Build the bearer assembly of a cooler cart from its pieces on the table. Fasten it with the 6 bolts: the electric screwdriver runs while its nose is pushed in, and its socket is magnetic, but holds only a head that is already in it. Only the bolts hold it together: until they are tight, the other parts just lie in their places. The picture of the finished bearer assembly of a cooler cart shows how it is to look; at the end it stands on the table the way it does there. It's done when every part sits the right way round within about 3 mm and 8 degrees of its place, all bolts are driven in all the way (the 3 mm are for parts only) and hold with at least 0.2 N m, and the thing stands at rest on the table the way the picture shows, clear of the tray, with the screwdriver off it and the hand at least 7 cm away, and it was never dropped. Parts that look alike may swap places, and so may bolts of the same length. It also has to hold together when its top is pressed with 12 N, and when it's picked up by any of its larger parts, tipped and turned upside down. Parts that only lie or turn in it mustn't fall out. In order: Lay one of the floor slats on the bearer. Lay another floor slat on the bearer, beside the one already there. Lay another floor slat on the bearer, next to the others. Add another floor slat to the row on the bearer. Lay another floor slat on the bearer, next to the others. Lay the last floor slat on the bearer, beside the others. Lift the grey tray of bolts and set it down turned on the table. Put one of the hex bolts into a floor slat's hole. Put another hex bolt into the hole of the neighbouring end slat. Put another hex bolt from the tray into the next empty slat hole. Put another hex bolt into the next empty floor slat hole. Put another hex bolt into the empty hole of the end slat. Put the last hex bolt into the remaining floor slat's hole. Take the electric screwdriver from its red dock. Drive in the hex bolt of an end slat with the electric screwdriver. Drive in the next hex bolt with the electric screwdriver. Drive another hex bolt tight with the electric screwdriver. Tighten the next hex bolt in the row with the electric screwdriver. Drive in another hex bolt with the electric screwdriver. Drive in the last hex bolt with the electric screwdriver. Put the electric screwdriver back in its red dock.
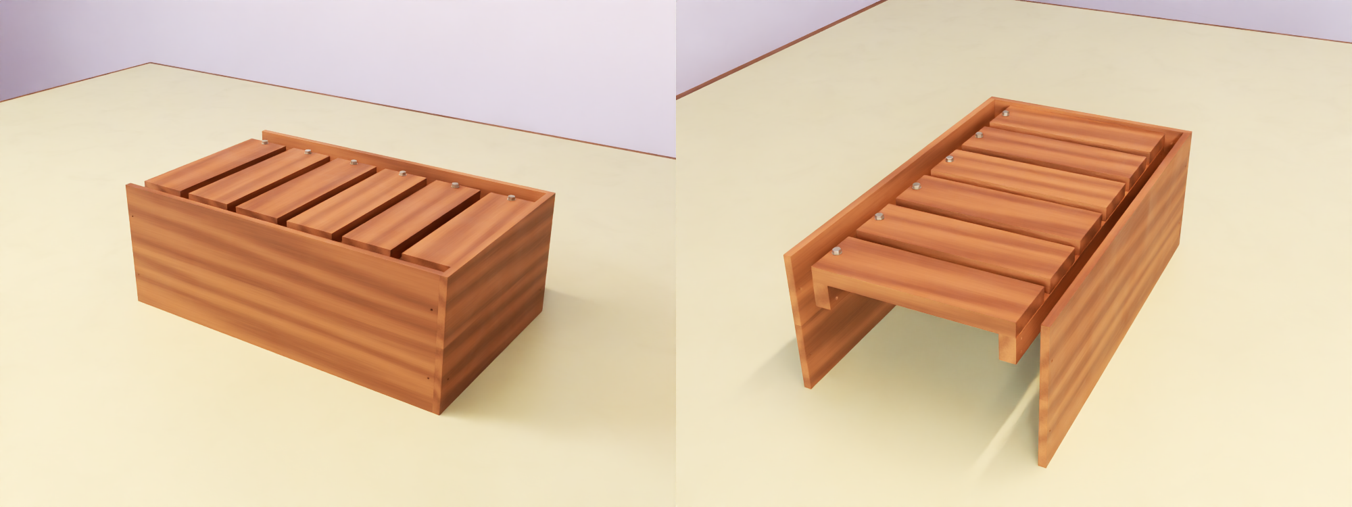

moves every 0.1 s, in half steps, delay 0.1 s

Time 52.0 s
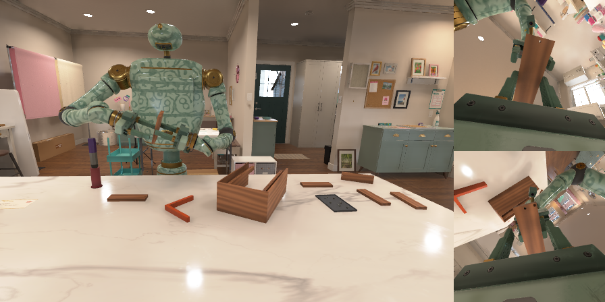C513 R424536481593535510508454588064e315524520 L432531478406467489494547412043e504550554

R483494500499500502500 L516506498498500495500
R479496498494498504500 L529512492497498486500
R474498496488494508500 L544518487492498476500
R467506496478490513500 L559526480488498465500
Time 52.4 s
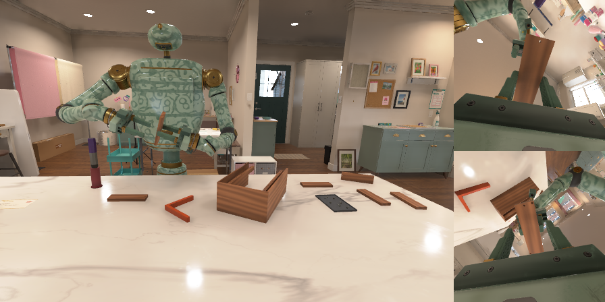C513 R419534481592537510508456590064e312521520 L437534477404474489498546411043e510547553

R465514495469484518500 L573534472484498453500e563464477
R464522494463478524500 L583538463481500443500
R464528494456474530500 L587540459481502439500
R462530492453470533500 L591542458481504437500
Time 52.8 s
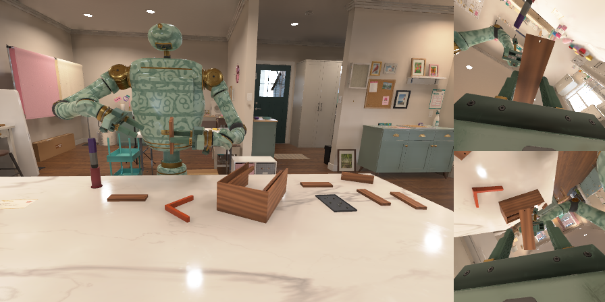C513 R411539479582556510499484599064e309516519 L455542469401513490514530405043e524538546

R462530492455466532500 L592540461480506436500
R464530493457464533500 L594540461481510437500
R464532493459462534500 L594540461483512438500e525450458
R464530493463458535500 L597538460484514436500
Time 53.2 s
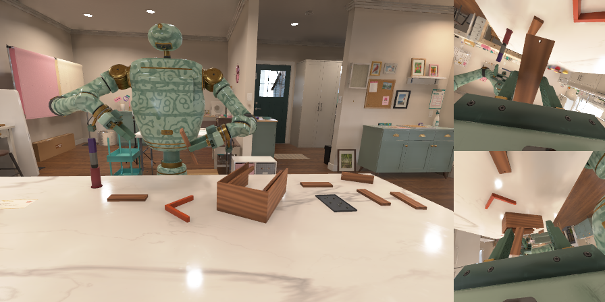C513 R404545478567574508477510597064e309513515 L472549462413549491516512402043e532526538

R462528494465456534500 L599538461484518436500
R462526492470454533500e512496481 L599536461488520437500
R461528491472452534500 L599536461490522436500
R460528493476450536500 L601534462492524437500
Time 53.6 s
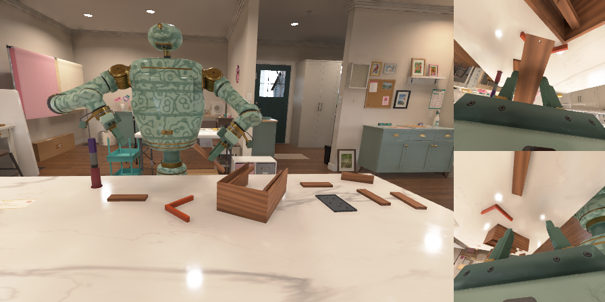C513 R396551476544590506443523579064e312511511 L493558454443582494505496400043e533517528

R462526494477450536500 L601532462494524438500
R462524492482450536500 L594532463496524443500
R464522493486450535500 L581530469498522450500
R468520494490456531500 L561524476501518460500
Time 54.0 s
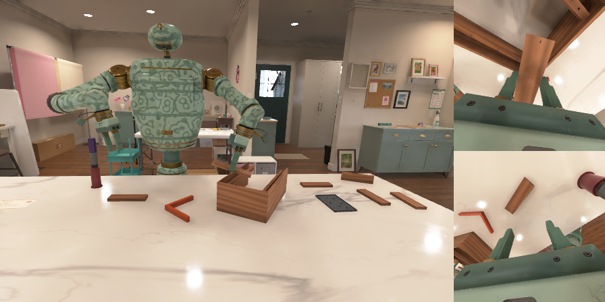C513 R388557474517598503413514548064e315510506 L513565446481598498485495401043e528511519

R472516494492464525500 L543520484501512470500
R480510497495476518500 L523516492500506483500
R489506500498484512500 L508512497498504493500
R496502500
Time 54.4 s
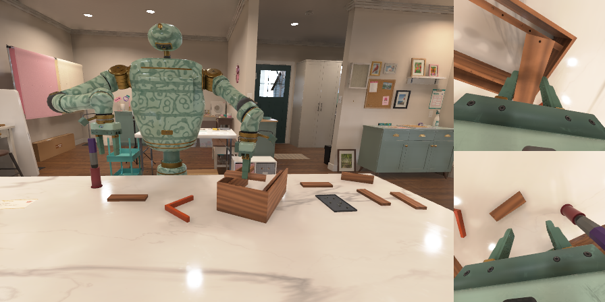C513 R383560473500600501403500524064e317509504 L522569443500600499476499403043e525510515

R498500499
hold
hold
hold
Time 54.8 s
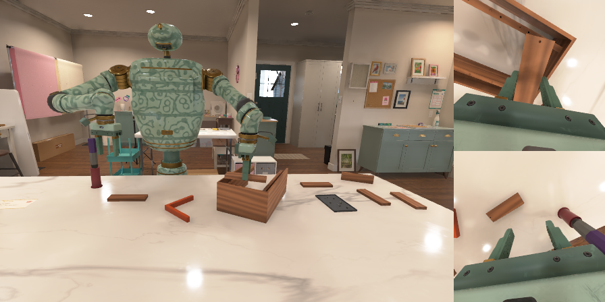C513 R383560473499600500403499524064e317509504 L521570443500600499476499403043e525511516

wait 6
L500500500
L501506503
L500512504
L500520504501500498500
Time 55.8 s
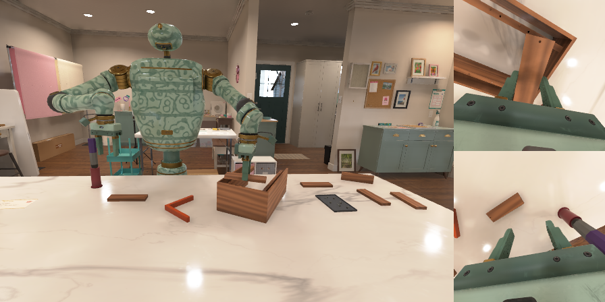C513 R383560473499600500403499524064e317509504 L521571443500600499476499403043e525511516

L499524502
L498522499
L499518497
L500512500
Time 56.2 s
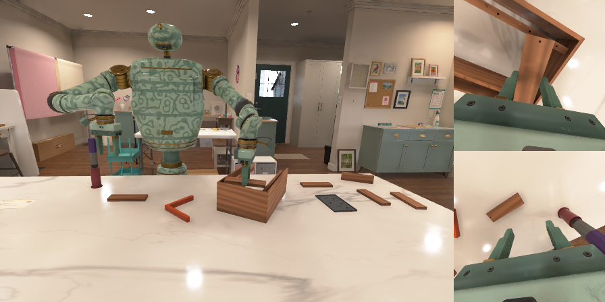C513 R383560473499600500403499524064e317509504 L521576443501600500476500403043e523512515

L498506499
hold
L500500500
hold
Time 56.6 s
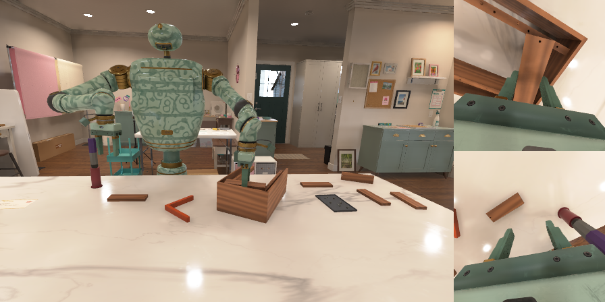C513 R383560473499600500403499524064e317509504 L521577443501600499476500403043e522513515

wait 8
L499500502500500500514
L499500502500500500505
hold
hold
